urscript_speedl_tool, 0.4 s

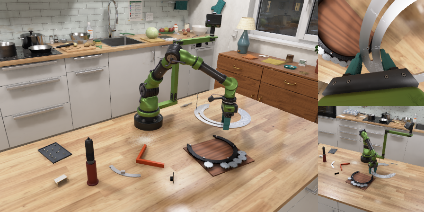R 359 640 1175, 0 100 0, 9 0 100, 54. Camera 747, 1 42 91, 100 -3 0

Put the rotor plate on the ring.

speedl(in_tool([-0.022, -0.146, 0.010, -0.02, 0.01, -0.66]), a=5)
rq_move(137)
